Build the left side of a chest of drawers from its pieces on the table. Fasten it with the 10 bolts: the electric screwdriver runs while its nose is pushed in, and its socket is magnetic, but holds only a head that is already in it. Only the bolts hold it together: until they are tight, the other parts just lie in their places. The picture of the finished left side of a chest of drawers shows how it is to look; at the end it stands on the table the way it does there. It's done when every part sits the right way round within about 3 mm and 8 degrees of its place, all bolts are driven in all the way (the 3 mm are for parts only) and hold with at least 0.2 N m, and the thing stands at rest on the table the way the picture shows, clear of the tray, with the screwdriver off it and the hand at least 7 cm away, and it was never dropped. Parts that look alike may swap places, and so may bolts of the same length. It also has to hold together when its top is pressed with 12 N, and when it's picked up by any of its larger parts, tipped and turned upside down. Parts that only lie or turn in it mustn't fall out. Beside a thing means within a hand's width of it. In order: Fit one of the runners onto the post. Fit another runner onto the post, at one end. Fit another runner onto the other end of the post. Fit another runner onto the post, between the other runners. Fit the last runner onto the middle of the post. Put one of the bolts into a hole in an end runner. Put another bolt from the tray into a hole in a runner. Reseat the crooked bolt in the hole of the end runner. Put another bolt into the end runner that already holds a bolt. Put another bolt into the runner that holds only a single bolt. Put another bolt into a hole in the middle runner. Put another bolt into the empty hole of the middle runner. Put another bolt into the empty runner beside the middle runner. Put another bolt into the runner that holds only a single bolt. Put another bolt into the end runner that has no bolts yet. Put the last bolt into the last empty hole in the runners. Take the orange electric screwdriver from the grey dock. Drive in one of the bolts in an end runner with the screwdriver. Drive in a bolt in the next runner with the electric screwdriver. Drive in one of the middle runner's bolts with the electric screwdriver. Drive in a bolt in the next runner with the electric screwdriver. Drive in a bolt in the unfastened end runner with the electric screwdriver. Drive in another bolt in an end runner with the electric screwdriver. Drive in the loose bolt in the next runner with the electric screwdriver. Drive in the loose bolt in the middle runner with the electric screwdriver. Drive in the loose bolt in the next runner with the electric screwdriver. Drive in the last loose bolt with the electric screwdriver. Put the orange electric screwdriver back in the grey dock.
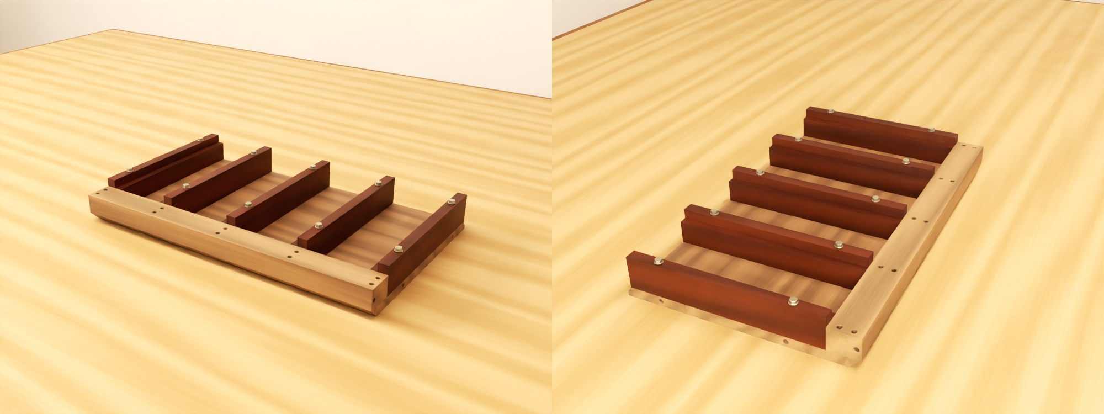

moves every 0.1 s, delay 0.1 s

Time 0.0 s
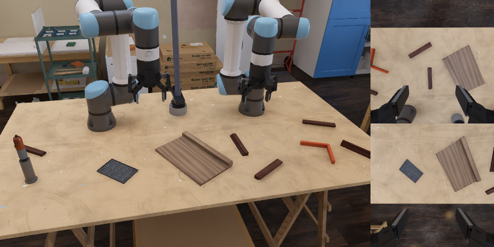C532 R472624484500600500598500521085 L570635506501600501402501479086

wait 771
L500502501
L500508503
L500517507500500500494
L501529512
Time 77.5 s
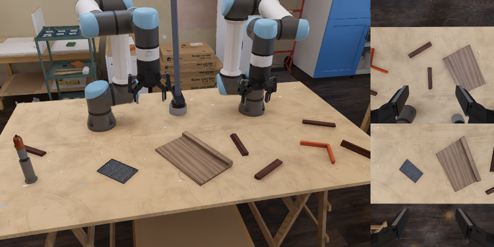C532 R472624484500600500598500521085 L570638507501600501402501479086

L502537516500499500488
L501544520
L499546521499499500493
L498547521
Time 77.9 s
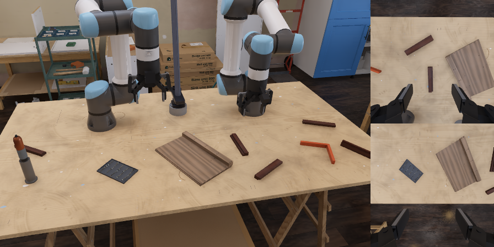C532 R472624484500600500598500521085 L571655514501600501402501478067

L498545520499500501493
L499546521
L501546521499499500494
L501546519
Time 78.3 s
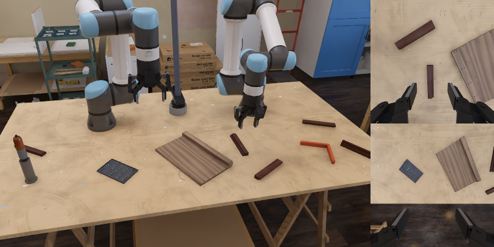C532 R472624484500600500598500521085 L570675523500600500403500477054

L500547517500499500495
L500546513
L500543508
L500533504499500500500
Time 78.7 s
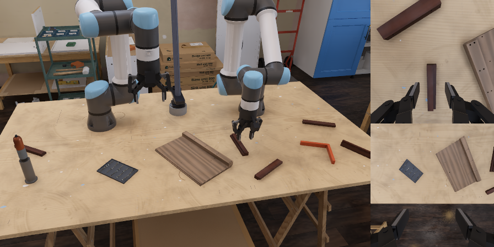C532 R472624484500600500598500521085 L571695530500600501403500476050

L500522501
L500510500
L500503500
hold
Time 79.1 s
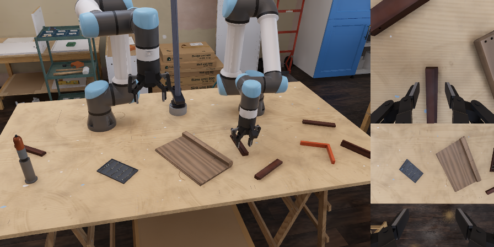C532 R472624484500600500598500521085 L571703530500600500403500476050

hold
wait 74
L500501500500500501495
L500507500
L501512500500500501494
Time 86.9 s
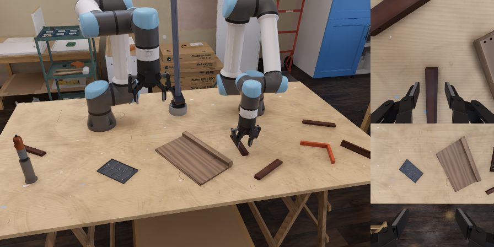C532 R472624484500600500598500521085 L571703530499600500403499476044

L501514501
L500512500
L500509500
L501506500
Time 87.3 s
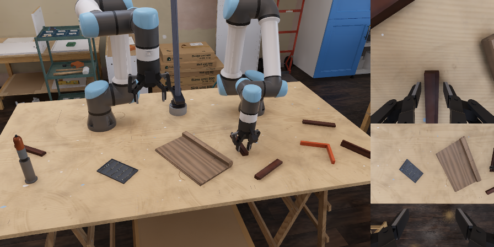C532 R472624484500600500598500521085 L571709530499600500403499476044

hold
hold
hold
L500500500500500500460
L500500500500500500460
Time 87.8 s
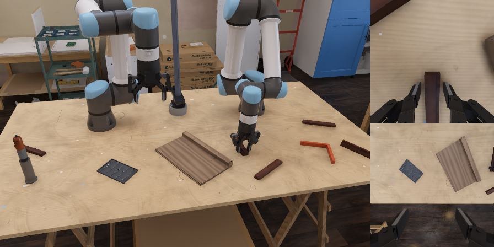C532 R472624484500600500598500521085 L571710530499600500403499476044

L500500500500500500463
hold
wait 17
L500497500
L500488500
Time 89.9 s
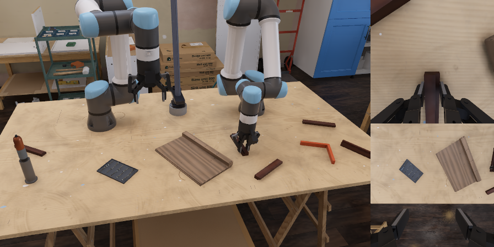C532 R472624484500600500598500521085 L571710530499600500403499476028

R502502501 L498477498500501501500
R509507505500502498500 L492465492500504505500
R518515509501506495491 L484460484499508509500
R527524513501511492500 L474464475498513515500
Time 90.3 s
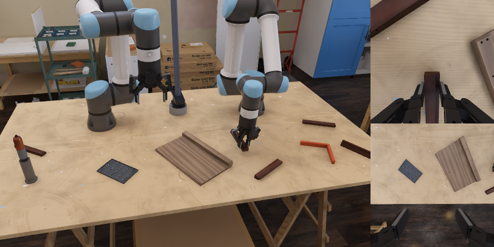C532 R474626484501600500598499520085 L569701529496600499402496479028

R536531517501515488485 L466471468498517520500
R541534520500519485500 L462477464500520524500
R542535519499521483489 L461483463501521525500
R542536518497522481500 L460488463503521527500
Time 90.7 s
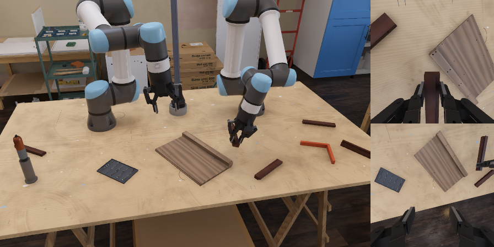C532 R488638491516599500599484498066 L556688516470596501404470502028

R543537518496523480491 L459491462505521527500
R542537516494522482500 L459492463506520526500
R541539513494521483494 L459492464507520524500
R539540510493518485500 L459491465508518521500
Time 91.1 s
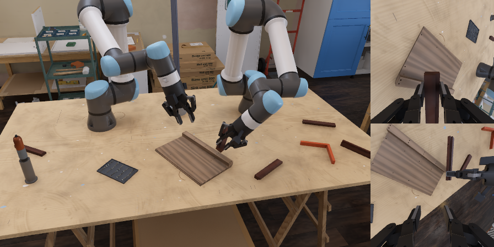C532 R506654498538591486586459469046 L539683500442578521426438525028

R534537506494514488500 L463491468508514517500
R524528500496509492500 L471494476506509511500
R515520496 L480498483504505507500
R507511497499501498500 L490500491
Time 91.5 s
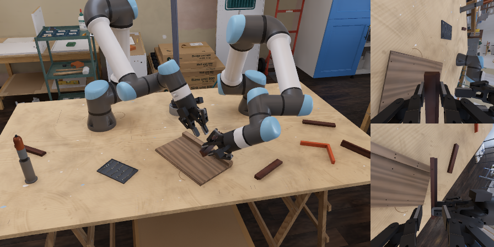C532 R520669501547583470570444456039 L524679488432560542449420532028

R502503499499500499503
R500500500499500499503
R500500500500500499496 L499500500
R500500500500500500500
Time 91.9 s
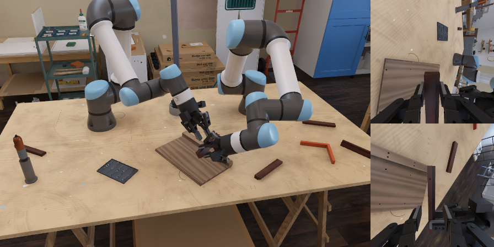C532 R522672500548582469569443456042 L521679485431557544452418531028

hold
hold
hold
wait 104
R500501500500500500494
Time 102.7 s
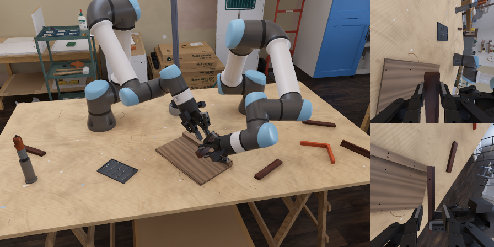C532 R522672500548582469569443456038 L521679485431557544452418531028

R503506498
R507513497500499500500
R510517496
R510516495 L501500500
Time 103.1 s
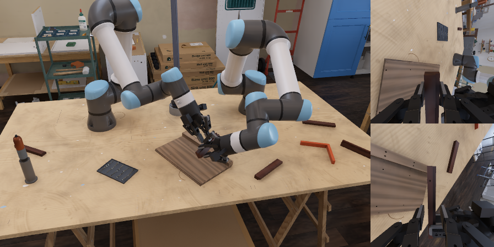C532 R524675499548582469569443456032 L521679485431557544452418531028

R507512496
R504507498
R502502499500500499503
R500501499500500500503
